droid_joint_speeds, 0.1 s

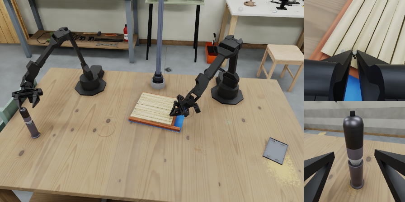R joints -49 11 119 92 64 52, 473 -665 165, 91 33 -26, 34 -94 0, 60. L joints 43 13 118 54 28 -80, 340 106 52, 10 -61 -78, -98 -19 2, 6. Camera 1300 84 1005, -74 -7 -66, -10 100 0

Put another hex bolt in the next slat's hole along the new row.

[0.00, 0.00, 0.00, 0.00, 0.00, 0.00, 0.09, -0.02, -0.07, 0.05, 0.01, 0.06, 0.01, 0.98]
